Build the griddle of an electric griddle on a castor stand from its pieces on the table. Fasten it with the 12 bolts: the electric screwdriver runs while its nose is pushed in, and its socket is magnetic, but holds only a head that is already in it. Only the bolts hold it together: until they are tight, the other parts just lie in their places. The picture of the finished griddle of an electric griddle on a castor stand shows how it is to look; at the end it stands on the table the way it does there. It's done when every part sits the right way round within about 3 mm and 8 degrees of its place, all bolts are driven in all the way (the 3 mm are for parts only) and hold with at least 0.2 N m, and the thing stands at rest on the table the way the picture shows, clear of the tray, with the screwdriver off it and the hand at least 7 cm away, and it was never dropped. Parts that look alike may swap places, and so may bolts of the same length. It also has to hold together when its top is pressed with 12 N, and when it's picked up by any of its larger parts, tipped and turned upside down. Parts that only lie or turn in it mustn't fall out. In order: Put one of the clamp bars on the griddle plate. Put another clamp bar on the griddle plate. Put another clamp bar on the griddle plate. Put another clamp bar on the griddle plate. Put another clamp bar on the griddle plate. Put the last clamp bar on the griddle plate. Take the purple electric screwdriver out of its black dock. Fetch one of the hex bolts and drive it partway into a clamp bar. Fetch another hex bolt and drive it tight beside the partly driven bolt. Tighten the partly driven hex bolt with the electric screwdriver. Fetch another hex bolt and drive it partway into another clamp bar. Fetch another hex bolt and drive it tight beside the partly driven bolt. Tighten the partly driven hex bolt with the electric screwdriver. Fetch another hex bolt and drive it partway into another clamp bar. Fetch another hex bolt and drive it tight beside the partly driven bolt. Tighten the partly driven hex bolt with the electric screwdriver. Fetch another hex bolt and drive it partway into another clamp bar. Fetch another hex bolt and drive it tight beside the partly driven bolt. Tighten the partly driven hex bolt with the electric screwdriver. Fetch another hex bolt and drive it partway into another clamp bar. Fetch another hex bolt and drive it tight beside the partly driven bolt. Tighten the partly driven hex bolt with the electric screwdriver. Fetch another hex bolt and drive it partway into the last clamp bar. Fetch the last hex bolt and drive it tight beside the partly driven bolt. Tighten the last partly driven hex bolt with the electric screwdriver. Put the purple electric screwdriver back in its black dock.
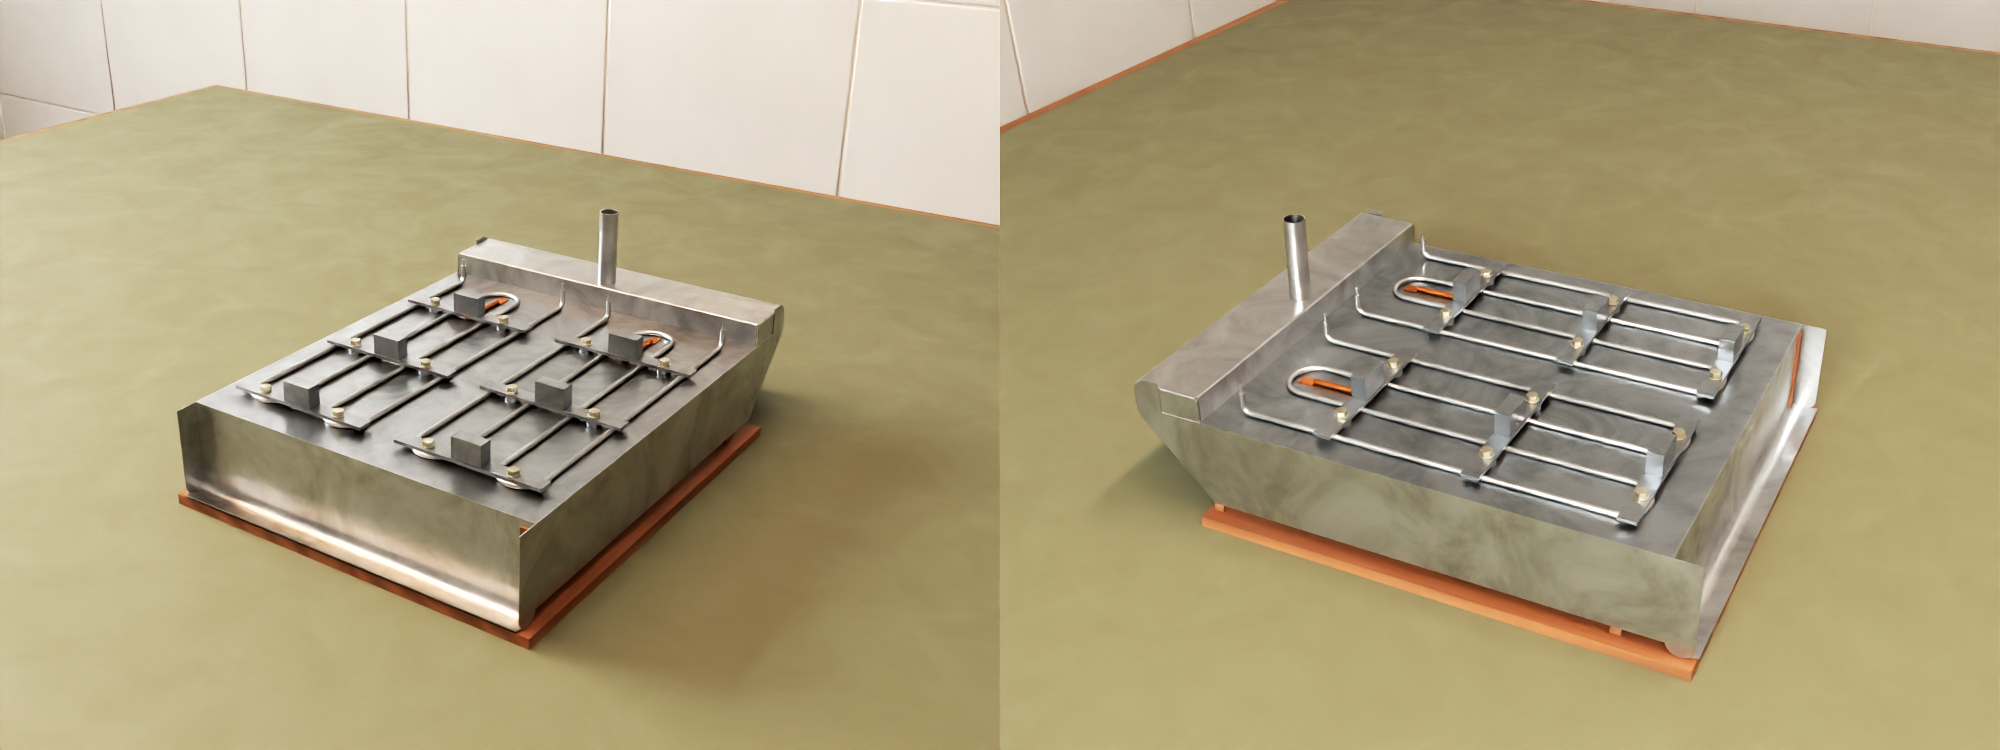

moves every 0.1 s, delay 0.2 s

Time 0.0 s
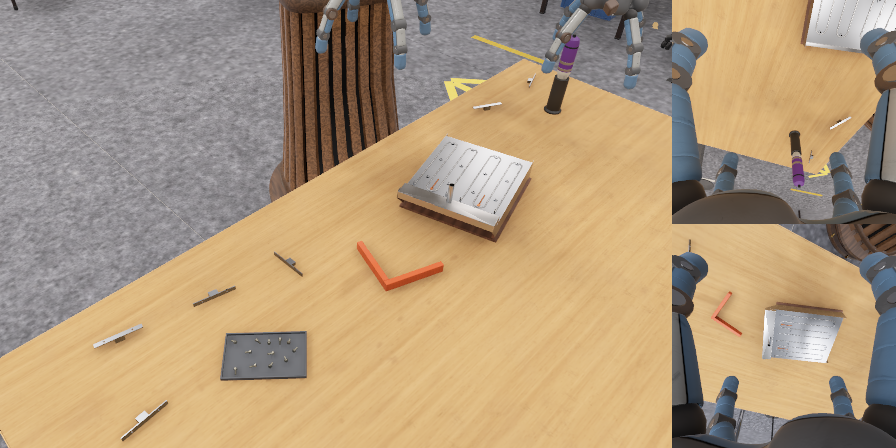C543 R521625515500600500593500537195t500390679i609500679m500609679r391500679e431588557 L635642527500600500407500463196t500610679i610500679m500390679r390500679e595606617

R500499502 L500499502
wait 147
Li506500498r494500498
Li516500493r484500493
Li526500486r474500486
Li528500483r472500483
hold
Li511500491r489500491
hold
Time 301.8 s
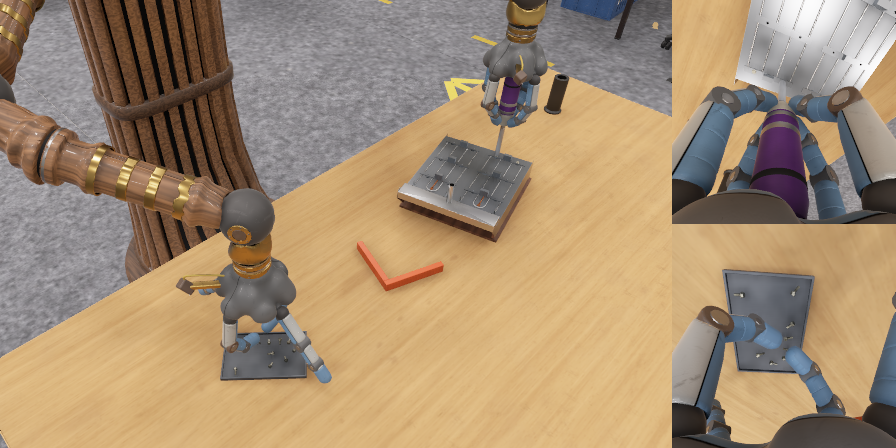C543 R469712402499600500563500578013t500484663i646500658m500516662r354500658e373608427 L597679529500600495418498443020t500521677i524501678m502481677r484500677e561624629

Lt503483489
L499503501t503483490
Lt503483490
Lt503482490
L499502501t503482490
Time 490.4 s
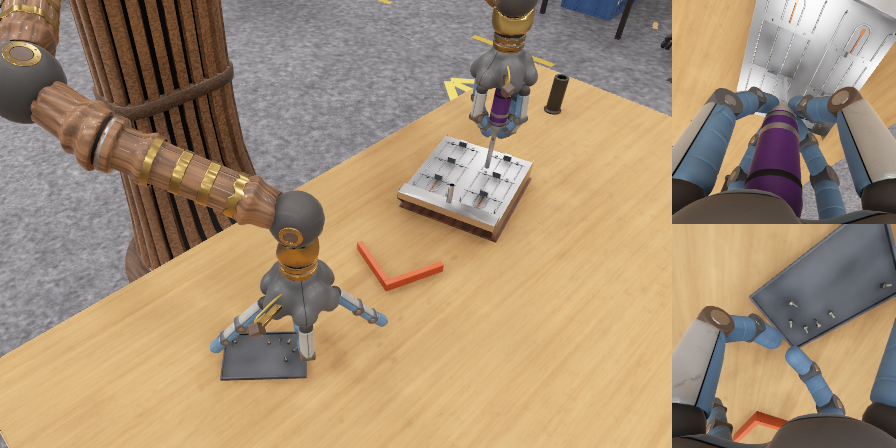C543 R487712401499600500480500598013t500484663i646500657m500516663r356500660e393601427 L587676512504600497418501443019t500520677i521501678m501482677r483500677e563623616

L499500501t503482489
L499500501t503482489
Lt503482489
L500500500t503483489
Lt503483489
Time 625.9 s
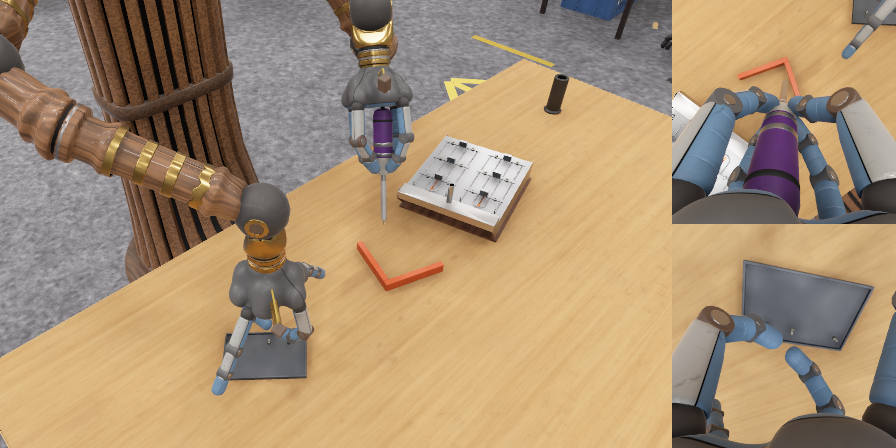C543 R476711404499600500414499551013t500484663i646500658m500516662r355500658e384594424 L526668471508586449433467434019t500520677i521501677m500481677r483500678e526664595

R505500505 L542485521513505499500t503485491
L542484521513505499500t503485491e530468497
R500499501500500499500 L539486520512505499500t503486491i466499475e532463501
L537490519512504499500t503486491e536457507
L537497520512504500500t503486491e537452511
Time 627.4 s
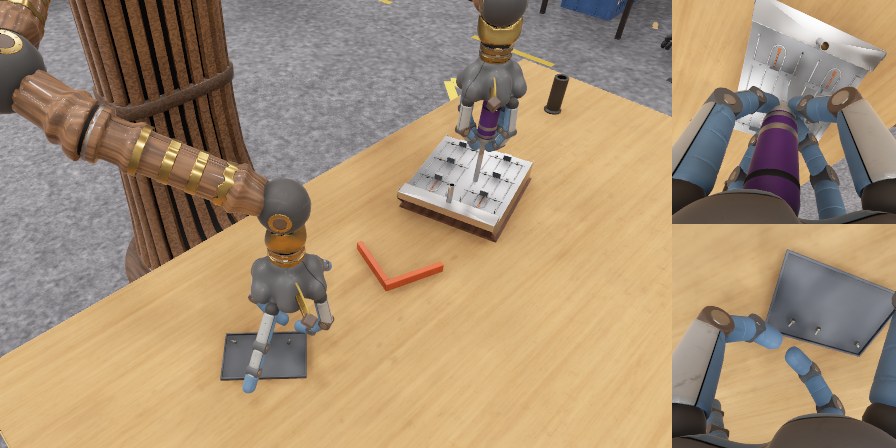C543 R482712408500600500409500542013t500484663i646500658m500516662r355500658e389595425 L577673496504600498418503443019t500520677i521501677m500481677r483500678e564618601

Lt503486492
Lt503486492
Lt503486492
Lt503486492
Lt503486492
Lt503486492
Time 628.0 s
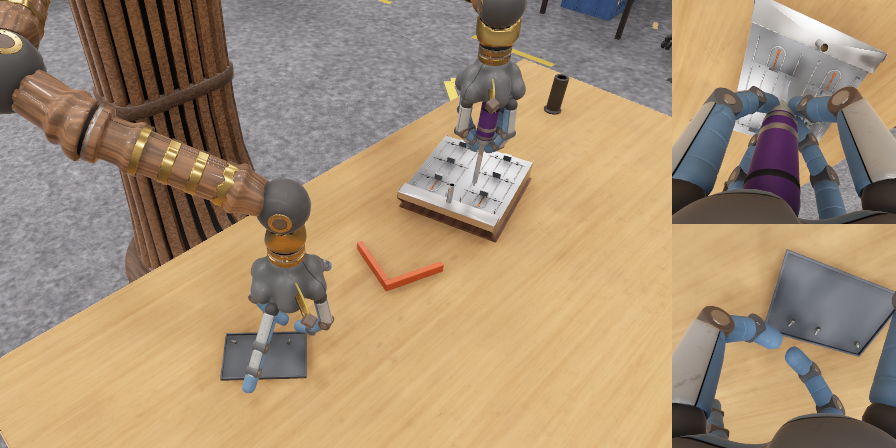C543 R482712408500600500409500542013t500484663i646500658m500516662r355500658e389595425 L577673496505600498418503443019t500520677i521501677m500481677r483500678e564618601

Lt503486492
Lt503486492
Lt503486492
L499500500t503486492
L498503500t503486492m504525483
L498504500t503486492e500500497
L499503500t503486492i466497475
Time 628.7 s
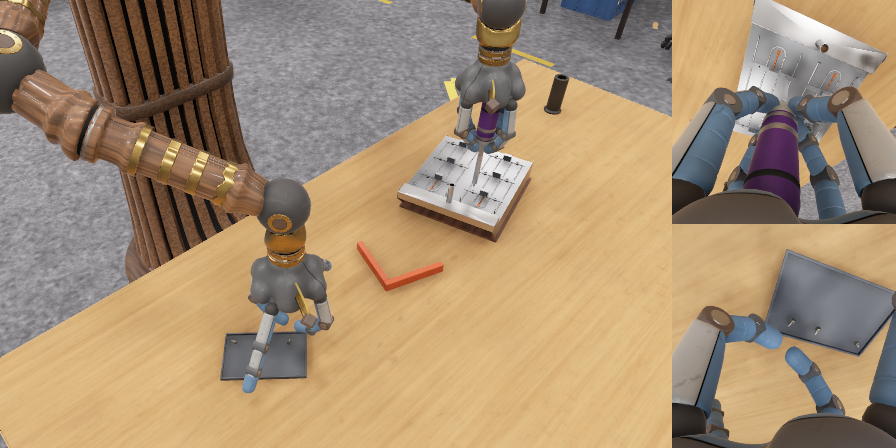C543 R482712408500600500409500542013t500484663i646500658m500516662r355500658e389595425 L577674496505600498418503443019t500520677i521501677m500481677r483500678e563619601

L500501500t503486492
L499500500499500500500t503486492
L499500500t503486492
Lt503486492
L499499501t503486492
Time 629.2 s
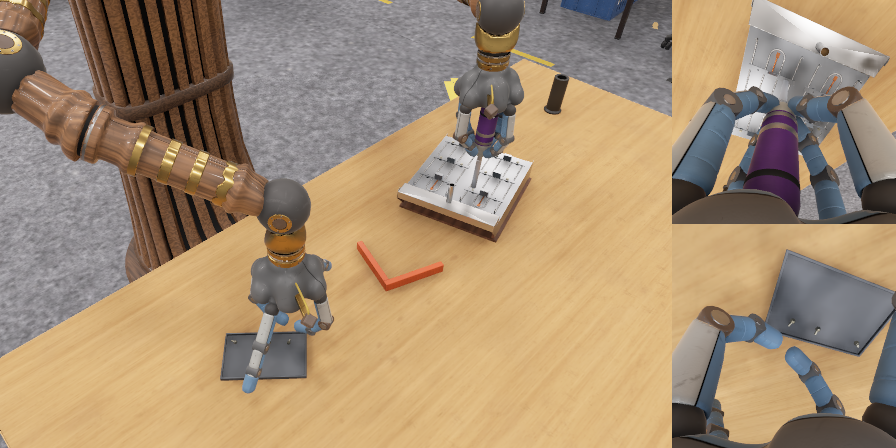C543 R482712408500600500409500542013t500484663i646500658m500516662r355500658e389596425 L577676495505600497418502443019t500520677i521501677m500481677r483500678e563619601

L499499501t503486492
L498499501t503486492
Lt503486492
L499499500t503486492
Lt503486492
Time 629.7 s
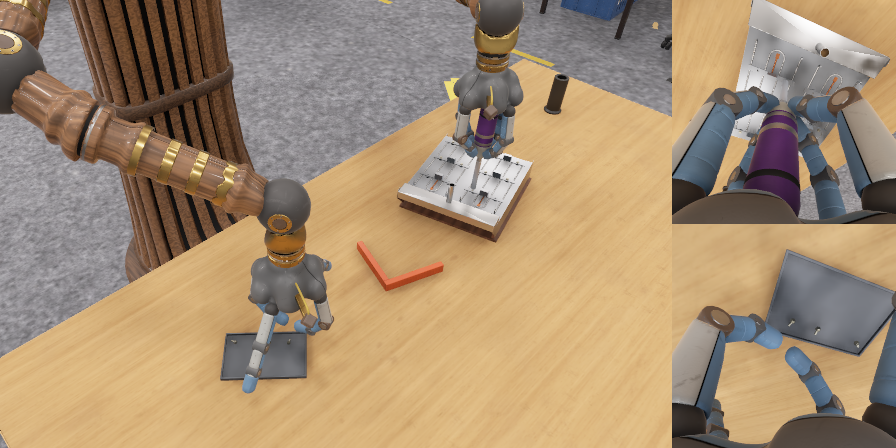C543 R482712408500600500409500542013t500484663i646500658m500516662r355500658e389596425 L577677495505600497418502443019t500520677i521501677m500481677r483500678e563620601

L500498501t503486492
Lt503486492
L500498502t503486492
L499498502t503486492m504526483
L498498501t503486492
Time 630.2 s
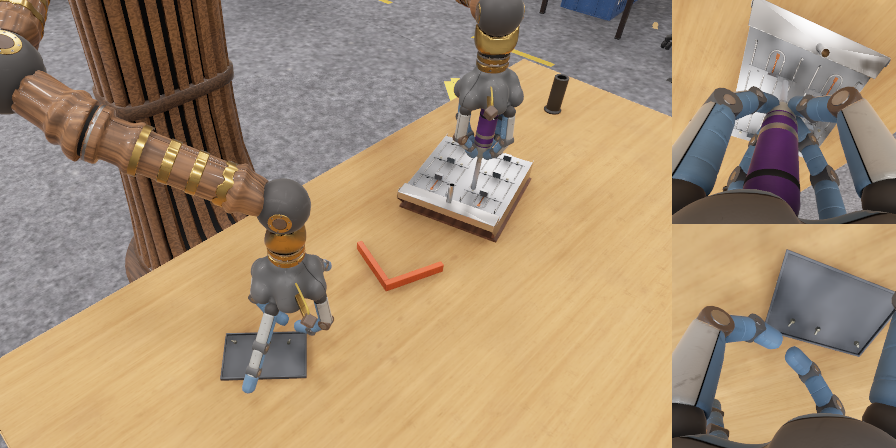C543 R482712408500600500409500542013t500484663i646500658m500516662r355500658e389596425 L577677495505600497418502443019t500520677i521501677m500481677r483501678e563620601

Lt503486492
L499499500t503486492
Lt503486492
Lt503486492
Lt503486492
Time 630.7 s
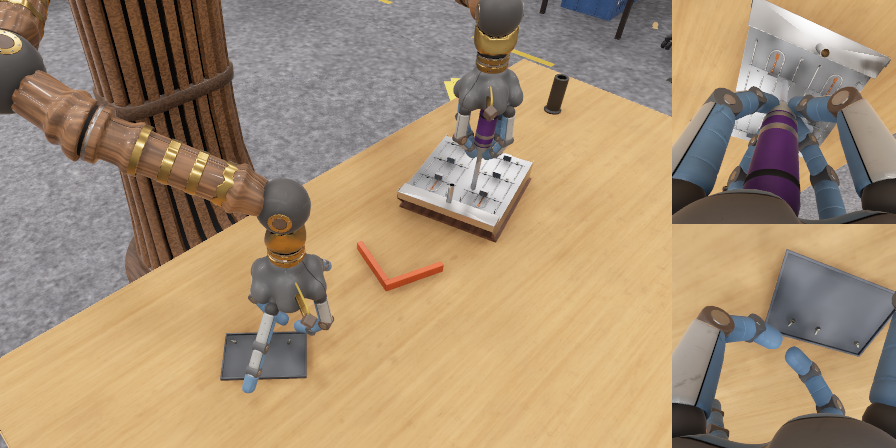C543 R482712408500600500409500542013t500484663i646500658m500516662r355500658e389596425 L577677495505600497418502443019t500520677i521501677m500481677r483501678e563620601

Lt503486492
Lt503486492
Lt503486492
Lt503486492
L500498501t503486492
L501498501t503486492
Lt503486492
L500499501t503486492
L499499501t503486492m504526482
L498499501t503486492
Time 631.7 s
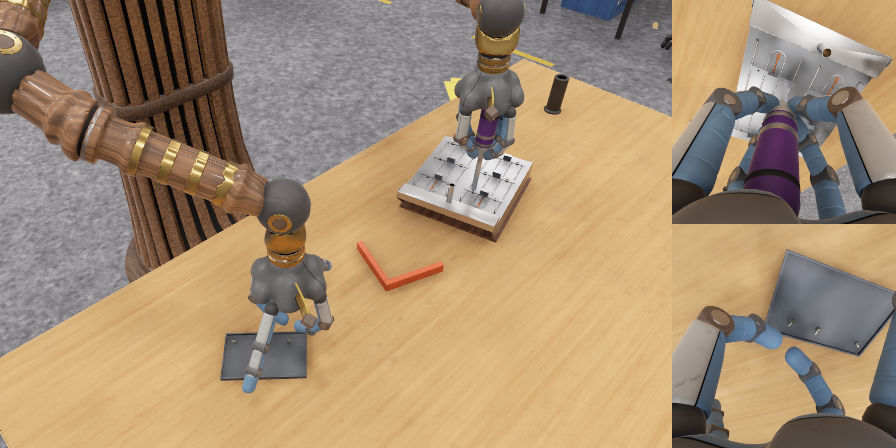C543 R482712408500600500409500542013t500484663i646500658m500516662r355500658e389596425 L577677495505600497418502443019t500520677i521501677m500481677r483501678e563620601

L498499502t503486492
Lt503486492
L498499501t503486492
L498499500t503486492
L500499500t503486492
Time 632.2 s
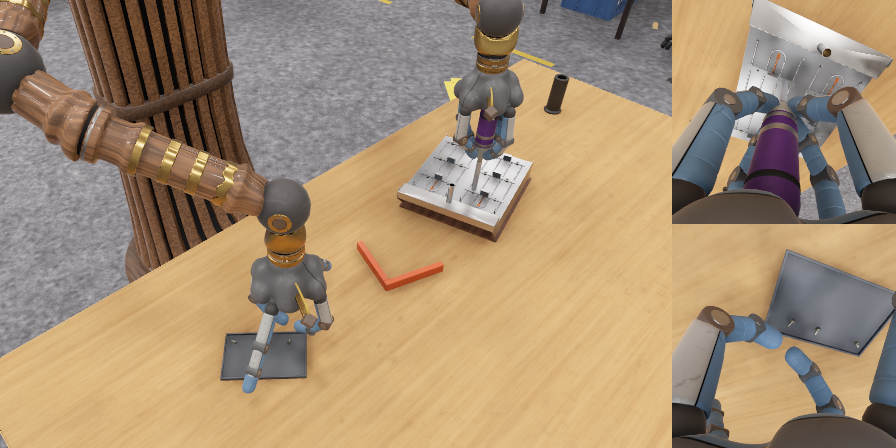C543 R482712408500600500409500542013t500484663i646500658m500516662r355500658e389596425 L577677495505600497418502443019t500520677i522501677m500481677r483501678e563620601

L501500500t503486492
L501500502t503486492
L500500503t503486492
L499500502t503486492
L497500501t503486492
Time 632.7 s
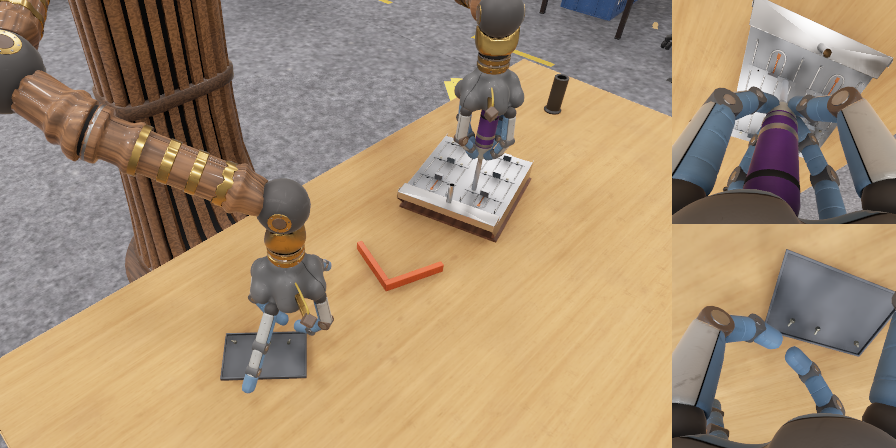C543 R482712408500600500409500542013t500484663i646500658m500516662r355500658e389596425 L577677495505600497418502443019t500520677i521501677m500482677r483501678e563620601

L497500500t503486492
L499500499t503486492
L501500500t503486492
L502500501t503486492i466497476
L501501502t503486492
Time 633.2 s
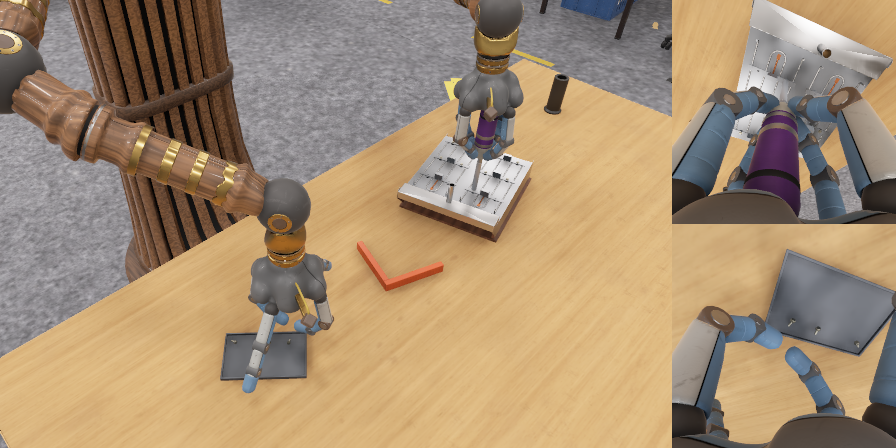C543 R482712408500600500409500542013t500484663i646500658m500516662r355500658e389596425 L577677495505600497418503443019t500520677i521500677m500481677r483501678e563621601

L499502502t503486492
L499503502t503486492
R499499501 L499504501t503486492r519498488e500498496
L499503500t503486492
L499503500t503486492
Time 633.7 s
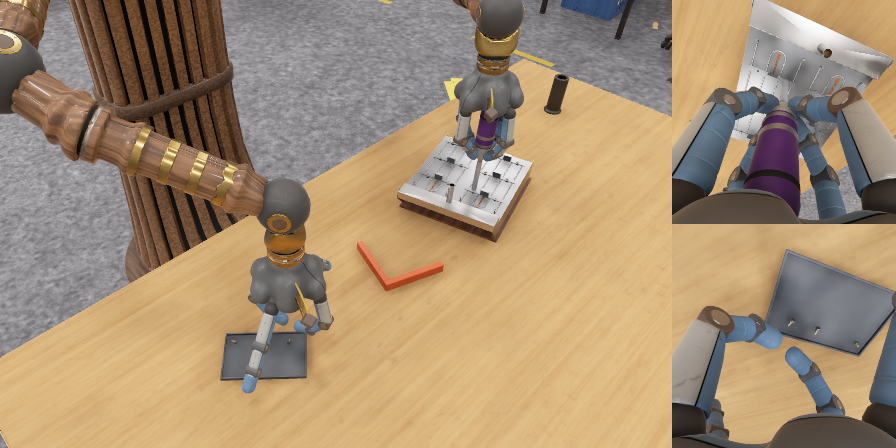C543 R482712408500600500409500542013t500484663i646500658m500516662r355500658e389596425 L577678495505600497418502443019t500520677i521500677m500482677r483501678e563621601

Lt503487492
L500502501t503487492
L500502502t503487492
L499502502t503487492m505526482
Lt503486493
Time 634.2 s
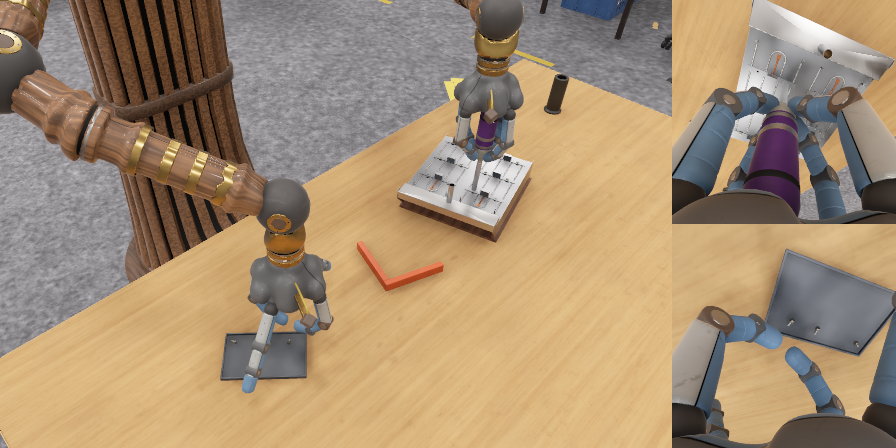C543 R482712408500600500409500542013t500484663i646500658m500516662r355500658e389596425 L577678495505600497418502443019t500520677i521500677m500482677r483501677e563620601

Lt503487493
Lt503487493
Lt503487492
Lt503486492
L499501501t503487492
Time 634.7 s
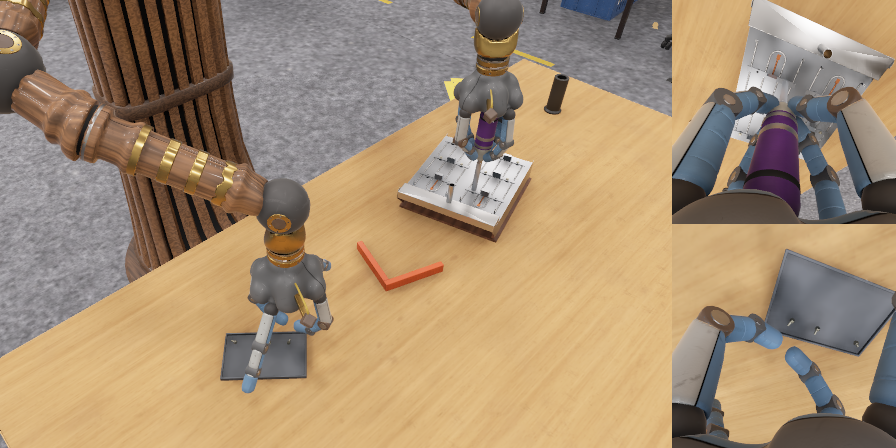C543 R482712408500600500409500542013t500484663i646500658m500516662r355500658e389596425 L577678495505600497418502443019t500520677i521500677m500482677r483501677e563620601

L500499501t503487492
L500497501t503487492
L500493501t503487492r519497489
L500490502t503486492
L499487504t503486492
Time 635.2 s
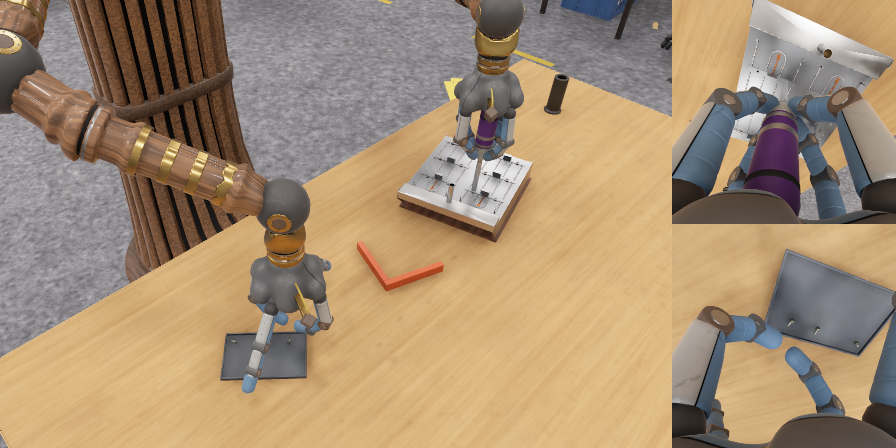C543 R482712408500600500409500542013t500484663i646500658m500516662r355500658e389596425 L577678495505600497418502443019t500520677i521500677m500482677r483501677e563620601

L499488505t503486492
L499491504t503487492
L499494503t503487492
Lt503486492
Lt503486492
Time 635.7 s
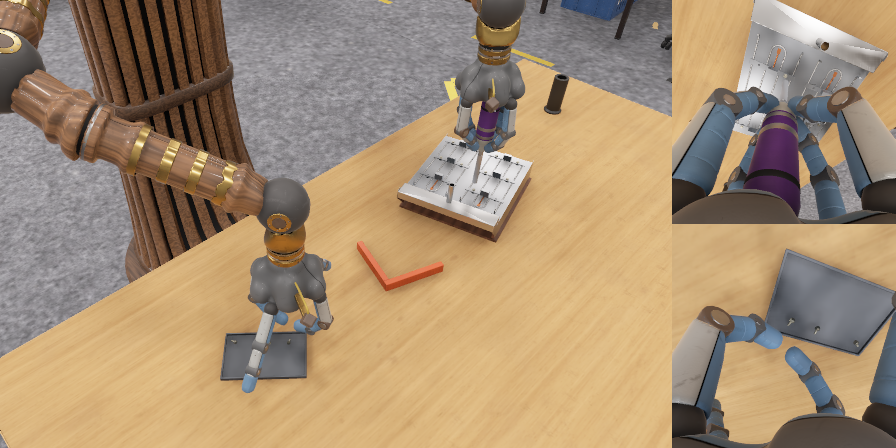C543 R482712408500600500409500542013t500484663i646500658m500516662r355500658e389595425 L577673497505600497418502443019t500520677i521500677m500481677r483500678e564619602

Lt503487492
Lt503487492
Lt503487492
Lt503486492
Lt503487492
Lt503487492
Lt503487492
Lt503487492
Lt503487492
Lt503487492
Lt503487492
Lt503487492
Lt503487492
Lt503487492
Lt503487493
Lt503487493
Lt503487492
Lt503486492
Lt503486492
R499502500 Lt503487492
R499505498500501500500 Lt503487492
R498510497e508507503 Lt503487492
R498513496500501500500 Lt503487492
R499513497500501500500 Lt503487493
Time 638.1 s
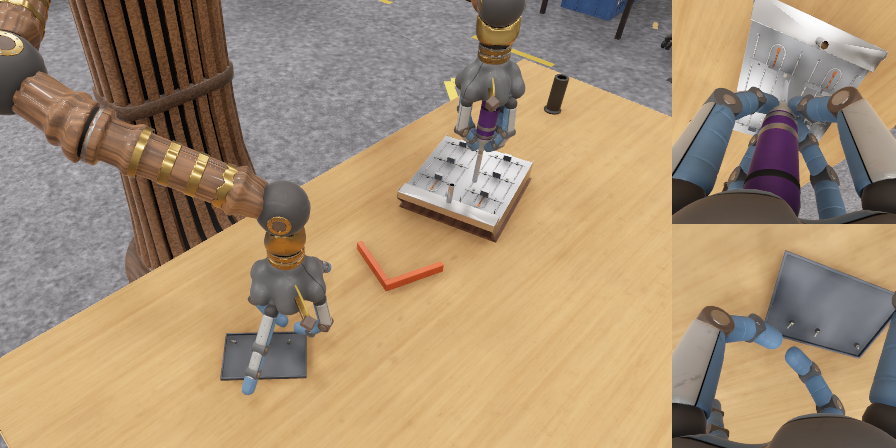C543 R482713407499600500409500542013t500484663i646500658m500516662r355500658e389596425 L577673497505600497418502443019t500520677i521500677m500482677r483500678e564619602

R499510498 Lt503487493
R499506499 Lt503487493
R499503500 Lt503487492
R499501501 Lt503487492
Lt503487492
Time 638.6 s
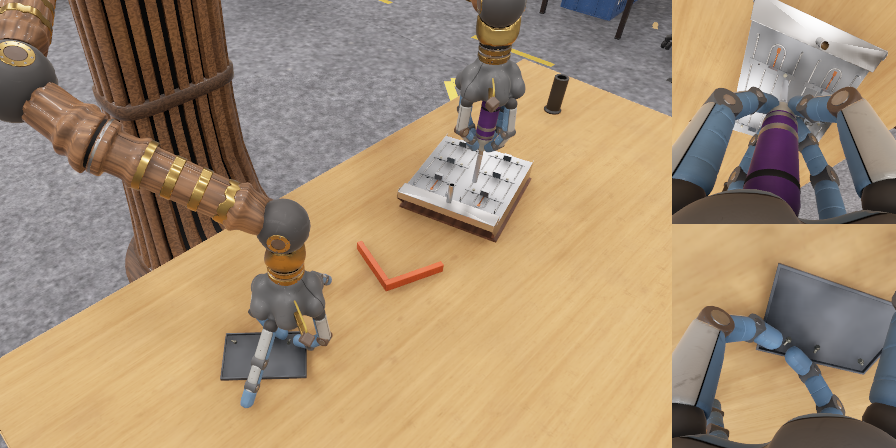C543 R481720405499600500410499543013t500484663i646500658m500516662r355500658e391600426 L577673497505600497418502443019t500520677i521500677m500482677r483500678e564618602

Rt500504501m500496501 Lt503487492
Lt503487492
Rt500504500m500495500 Lt503487493
Rt500505500m500495500 Lt503487493
Rt500505500m500495500 Lt503487493
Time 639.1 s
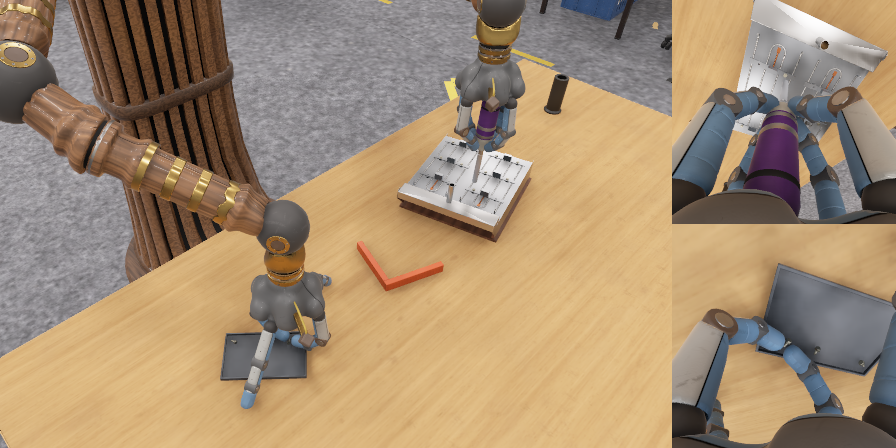C543 R481720405499600500410499543005t500488663i646500658m500513663r355500658e391600426 L577673497505600497418502443019t500520677i521500677m500482677r483500678e564618602

R499499501t500505500m500495500 Lt503487492
Rt500501499m500497498 Lt503487492i467498476
Rt500502498i496500503m500495497r506500505 Lt503487492
Rt500502498i493500506r508500506 Lt503487492
Ri493500506r508500506 Lt503487492
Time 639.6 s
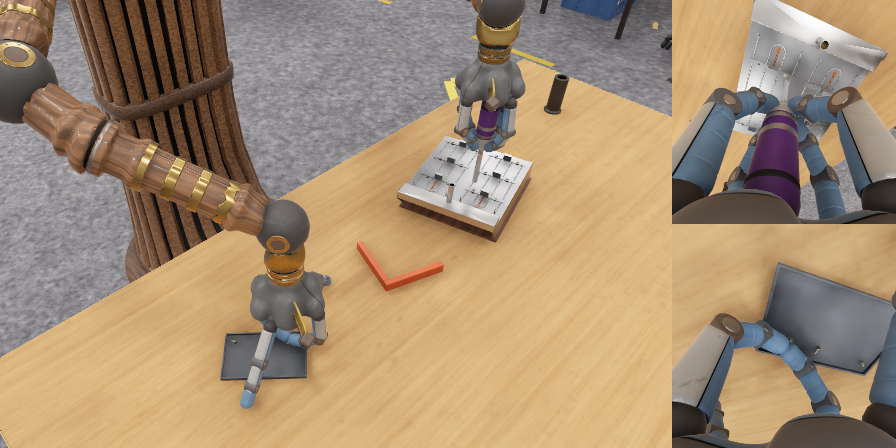C543 R481720405499600500410499543000t500493663i646500658m500507663r355500658e391600426 L577673497505600497418502443019t500520677i521500677m500482677r483500678e564618602

R499497501i492500506m500497498r508500506 Lt503487493
R499495501i495500504 Lt503487493
R500492501r505500504 Lt503487493
R500489503i498500501m500498498r504500503 Lt503487492
R501486504t500502499i500501500 Lt503487492
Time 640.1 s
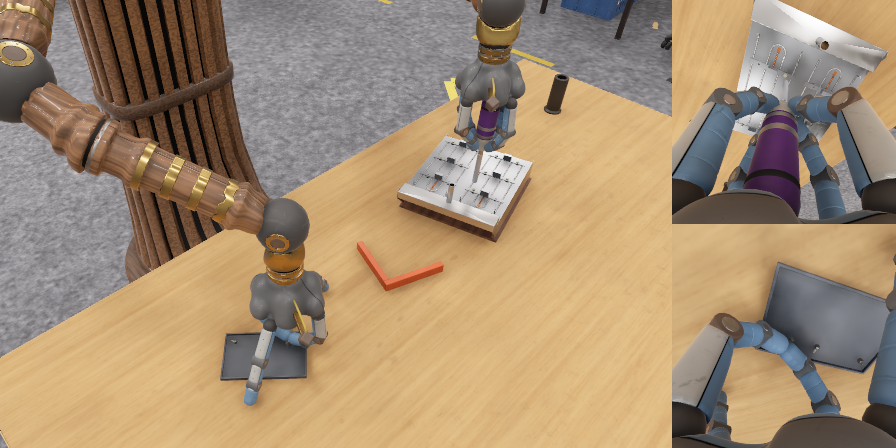C543 R481719405499600500410499543000t500493663i636500666m500507663r366500667e390600426 L577673497505600497418502443019t500520677i521500677m500482677r483500678e564618602

R502486505r501500500e504492499 Lt503487492
R501489505i499500500r499500500 Lt503487492
R501493503i499500500 Lt503487492
R500496502r499500499 Lt503487492
Ri499500501r498500499 Lt503487492
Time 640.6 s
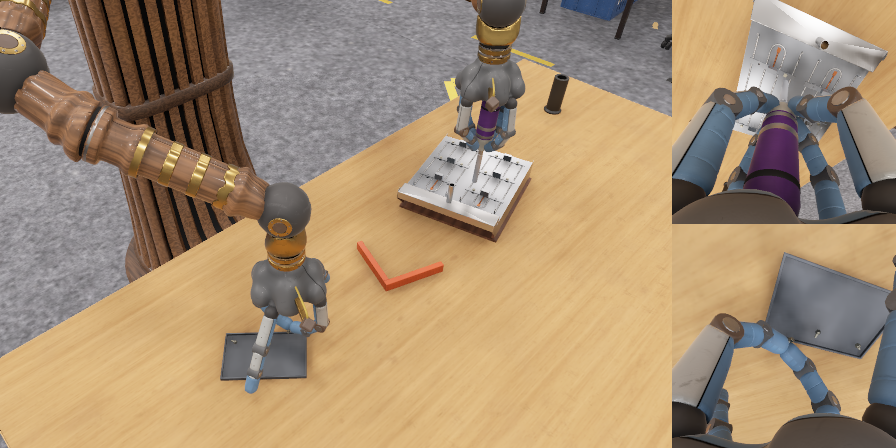C543 R482713407499600500410500543000t500493663i634500667m500507663r368500668e390596425 L577673497505600497418502443019t500520677i521500677m500482677r483500678e564619602

Ri499500501r498500498 Lt503487492i467497476
Rr500500499 Lt503487493m505527482
Rr497500497 Lt503487493
Lt503487492
R499499501500503500500 Lt503487492
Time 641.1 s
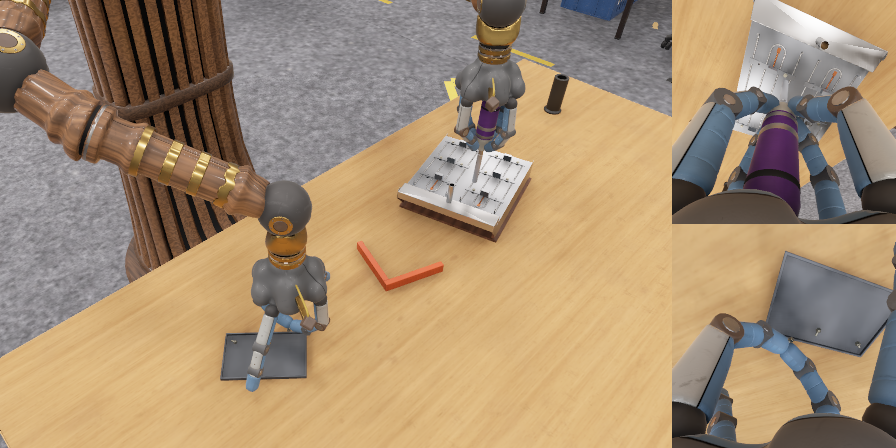C543 R482713407499600500410499543000t500493663i633500668m500507663r370500670e390595425 L577673497505600497418502443019t500520677i521500677m500482677r483500678e564619602

R498499501500507500500 Lt503487492
R497499501500514500500 Lt503487492
R495500502500522500500 Lt503487492
R494500502500529500500e499503500 Lt503487492
R493501502500534500500 Lt503487492
